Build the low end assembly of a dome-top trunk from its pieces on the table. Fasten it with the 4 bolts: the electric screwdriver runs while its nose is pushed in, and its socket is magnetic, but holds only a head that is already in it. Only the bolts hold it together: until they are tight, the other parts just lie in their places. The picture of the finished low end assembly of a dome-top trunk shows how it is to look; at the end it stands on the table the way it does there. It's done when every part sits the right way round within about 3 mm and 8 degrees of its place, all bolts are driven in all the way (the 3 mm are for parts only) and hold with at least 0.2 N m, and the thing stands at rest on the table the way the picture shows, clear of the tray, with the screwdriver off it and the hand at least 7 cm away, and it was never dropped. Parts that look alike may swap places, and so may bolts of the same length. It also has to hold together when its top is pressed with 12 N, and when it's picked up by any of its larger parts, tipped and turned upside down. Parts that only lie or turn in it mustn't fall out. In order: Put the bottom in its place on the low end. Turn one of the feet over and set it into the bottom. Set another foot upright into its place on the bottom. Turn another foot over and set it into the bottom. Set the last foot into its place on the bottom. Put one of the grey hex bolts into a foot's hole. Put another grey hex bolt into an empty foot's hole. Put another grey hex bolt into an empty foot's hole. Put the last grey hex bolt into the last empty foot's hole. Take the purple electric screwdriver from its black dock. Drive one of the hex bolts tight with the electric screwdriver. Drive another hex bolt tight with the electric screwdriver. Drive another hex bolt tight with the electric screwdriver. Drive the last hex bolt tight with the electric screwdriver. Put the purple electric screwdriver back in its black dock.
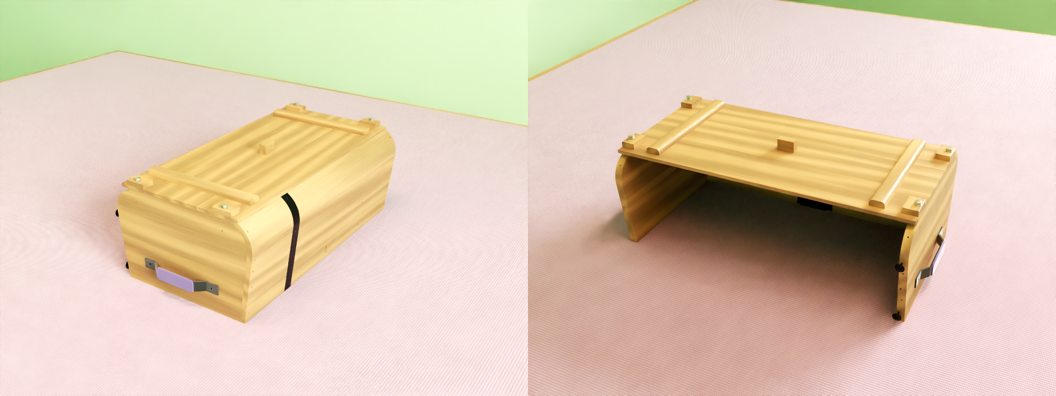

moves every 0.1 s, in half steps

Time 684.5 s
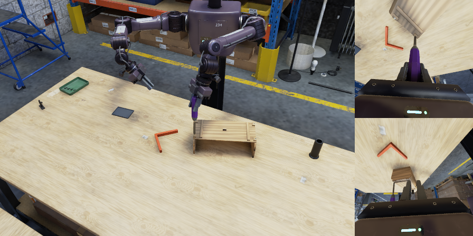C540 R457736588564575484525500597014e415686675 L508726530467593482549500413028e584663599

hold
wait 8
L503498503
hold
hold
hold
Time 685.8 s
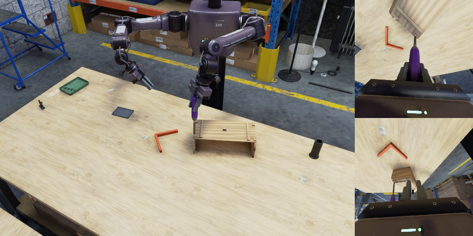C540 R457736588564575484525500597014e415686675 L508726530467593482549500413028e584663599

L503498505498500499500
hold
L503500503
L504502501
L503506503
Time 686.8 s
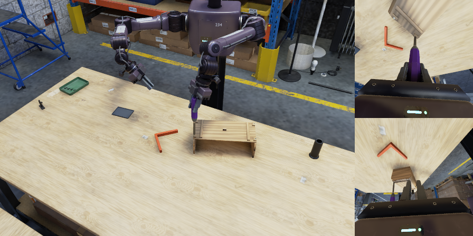C540 R457736588564575483525500597014e415686675 L508728530467593481549500413028e584664598

hold
hold
hold
hold
hold
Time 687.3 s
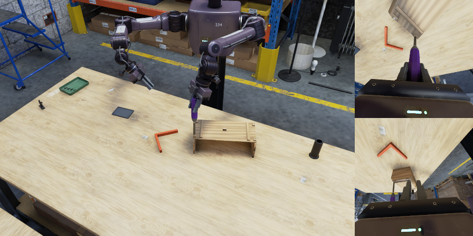C540 R457736588564575483525500597014e415686675 L508728530467593481549500413028e584664598

hold
hold
hold
L503508503
hold
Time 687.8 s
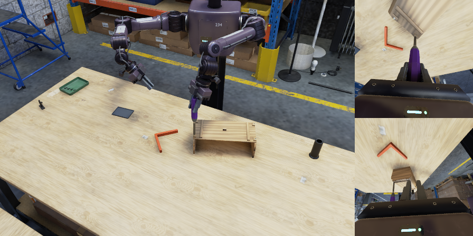C540 R457736588564575483525500597014e415686675 L508728530467593481550500413028e584664598

L503508503
hold
L501508502
hold
L503508503
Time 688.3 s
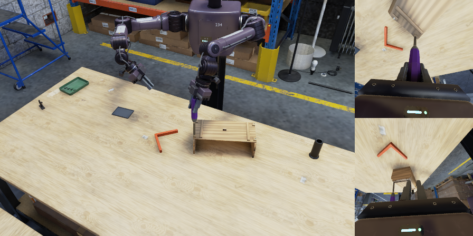C540 R457736588564575483525500597014e415686675 L508728530468593481550499413028e584664598

L504510501
hold
hold
L503508503
hold
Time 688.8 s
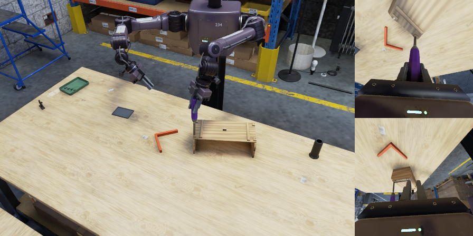C540 R457736588564575483525500597014e415686675 L508729530467593481550500413028e584664598

hold
hold
L503510503
hold
hold
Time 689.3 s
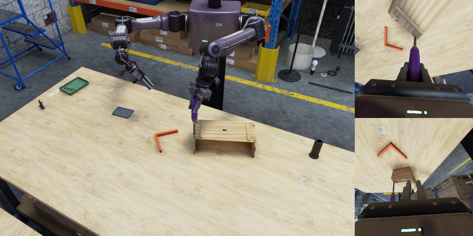C540 R457736588564575483525500597014e415686675 L508729530467593481550500413028e585664598

hold
hold
hold
L501510502
hold
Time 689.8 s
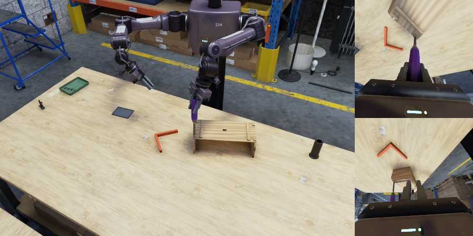C540 R457736588564575483525500597014e415686675 L508729530467593481550500413028e585664598

L503508503
hold
hold
L503510503
hold
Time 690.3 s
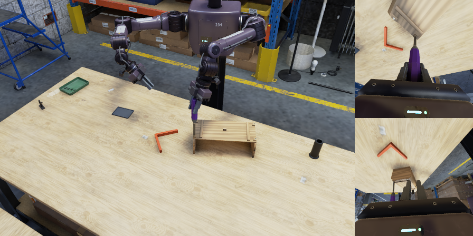C540 R457736588564575483525500597014e415686675 L508729530467593481550500413028e585664598

hold
hold
L502510501
hold
hold
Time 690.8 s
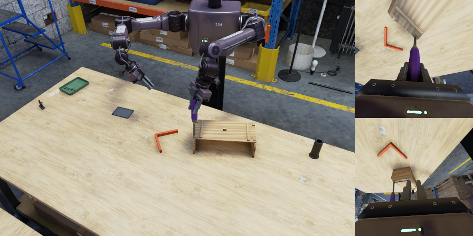C540 R457736588564575483525500597014e415686675 L508730530467593481550500413028e584665598

L503510503
hold
L503510503
hold
hold
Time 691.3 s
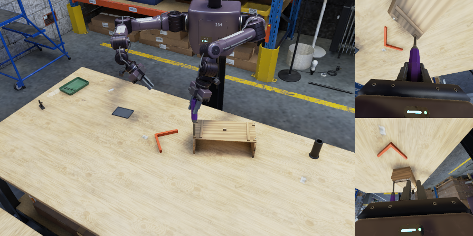C540 R457736588564575483525500597014e415686675 L508730530467593481550500414028e585665598

L503510503500500500500
hold
hold
hold
hold
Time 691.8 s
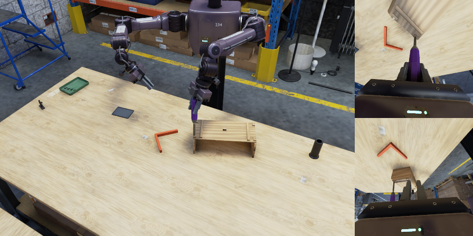C540 R457736588564575483525500597014e415686675 L508730530467592481550500414028e585665598

hold
hold
hold
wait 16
L503508503
L503502503
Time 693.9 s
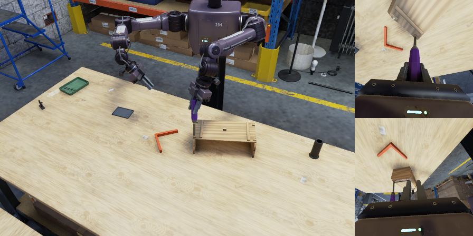C540 R457736588564575483525500597014e415686675 L508730530467592481550500413028e585665598

L503496503
hold
L503502503
L503502503
hold
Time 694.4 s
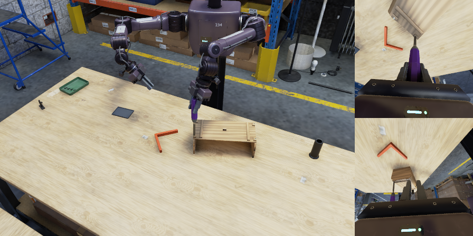C540 R457736588564575483525500597014e415686675 L508729530467593481550500413028e585664598

hold
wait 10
L503504503
L503512505
L503516505
hold
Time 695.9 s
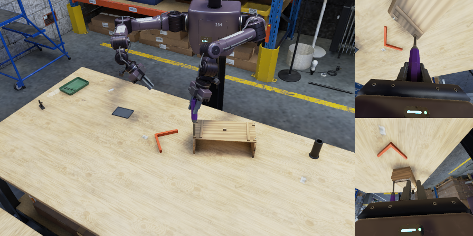C540 R457736589564575483525500597014e415686675 L508730530467592480551499414028e585665598

hold
hold
hold
L503510503
hold
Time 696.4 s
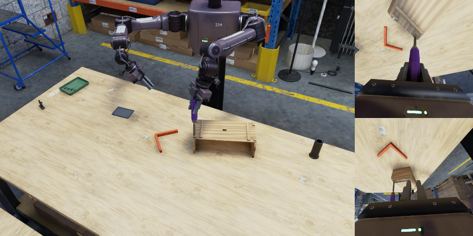C540 R457736588564575483525500597014e415686675 L508730530467592481550500413028e585665598

hold
hold
hold
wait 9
L507502504499500502500
L517496505500500508500
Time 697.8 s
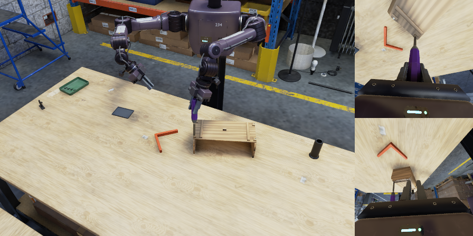C540 R457736588564575483525500597014e415686675 L508730530467592480550500413028e586665597

L534500505501500521500
L548502504503500530500e613524488
L552504505502502533500
L550508507502502532500
L546508506503500530500
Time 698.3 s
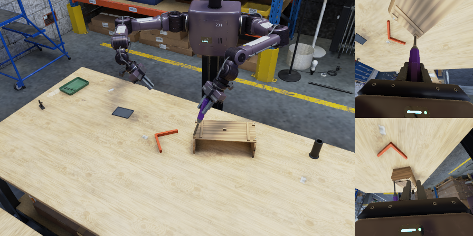C540 R457736588563576484525500597014e415686675 L518730531445581480548512413028e616672596

L542508505501500529500
L538508504502502525500
L532504502501502521500
L520496501501500513500
L508486500
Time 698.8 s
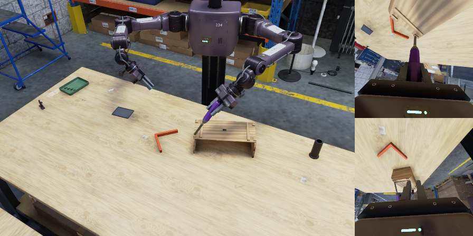C540 R457736588563575483525500597014e415686675 L528732531427565481544524413028e633682600

hold
L499494502
hold
L503496503
hold
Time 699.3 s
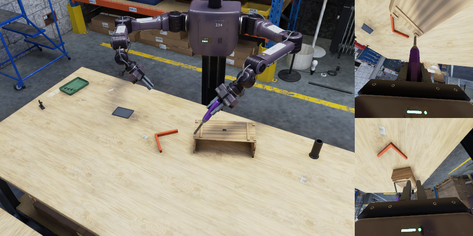C540 R457736588564575484525500597014e415686675 L528731530427565481544524413028e632682600

hold
hold
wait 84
L503492503
L504488501
L520478495501496498500
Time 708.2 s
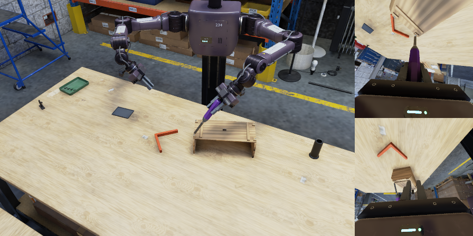C540 R457736588564575484525500597014e415686675 L529729530427566481544524414028e633681600

L539472483503490497500e505478505
L566472470503484495500
L589480461504480491500
L598486455506476491500
L601494454506476491500
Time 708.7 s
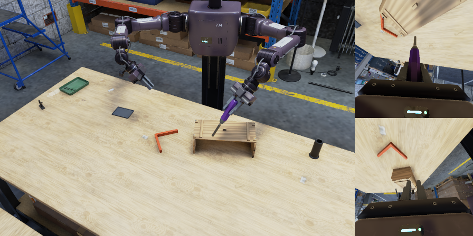C540 R457736588563575483525500597014e415686675 L550724520437572472561524424028e637677603

L599500452504478491500
L597502453505478489500e494484500
L597500459507476489500
L600494466506476491500
L604494475504476491500
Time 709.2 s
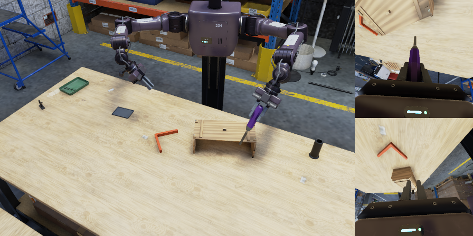C540 R457736588564575484525500597014e415687675 L577725507451579464578521441028e638673605

L606496480505476489500
L609496485505478489500e498484501
L613496488507478489500
L614498499506476491500
L611500510504476491500
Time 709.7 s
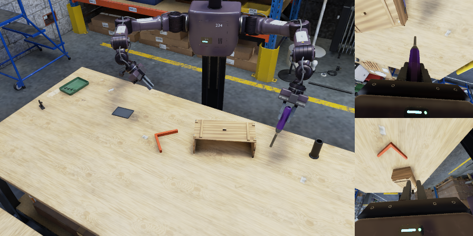C540 R457736588563575484525500597014e415686675 L608725504468586459591515461028e641670607

L609498516505478489500
L608494520507478489500e510488511
L608494522507476489500
L609496524505476489500
L606500528505478489500
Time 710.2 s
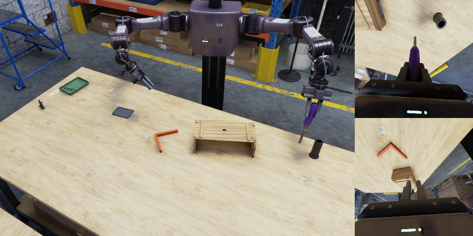C540 R457736588563576484525500597014e415686675 L639725509487590459598507483028e647669612

L603498527504478491500
L590500526504480491500
L578502527506482491500
L553504520503488495500
L528508511501492496500
